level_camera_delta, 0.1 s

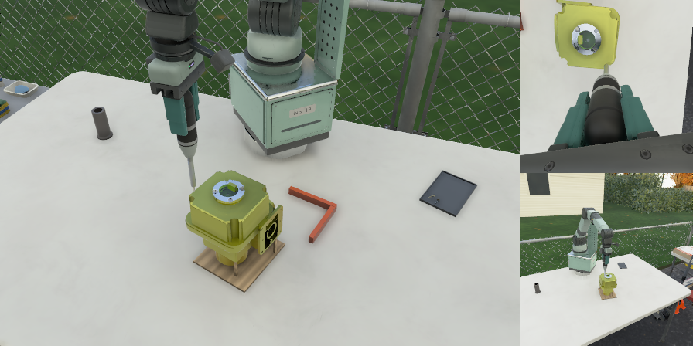R -130 431 651, 0 100 0, -33 0 -95, 35. Camera 810, 0 65 76, 100 0 0

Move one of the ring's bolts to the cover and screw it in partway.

R496499499500520501465
